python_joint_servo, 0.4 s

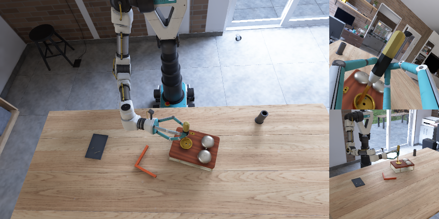R joints 18 13 -15 94 102 -60 17, 595 81 963, 25 96 7, 97 -25 0, 19, tips 0 -23 198, 3 12 195, -4 12 195. Torso joints 397. Base. Camera 951 65 1808, -49 -9 -86, -2 100 -9
arm.servo_j([0.306, 0.235, -0.255, 1.648, 1.788, -1.039, 0.292])
arm.gripper.move(0.019)
arm.move_thumb(0.000, -0.023, 0.198)
arm.move_index(0.003, 0.012, 0.195)
arm.move_middle(-0.004, 0.012, 0.195)
torso.move(0.397)
base.move(0.000, 0.000, 0.000)

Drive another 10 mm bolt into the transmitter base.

arm.servo_j([0.306, 0.233, -0.255, 1.639, 1.791, -1.042, 0.283])
arm.move_thumb(-0.001, 0.010, 0.186)
arm.move_index(-0.017, -0.010, 0.182)
arm.move_middle(0.017, -0.009, 0.182)
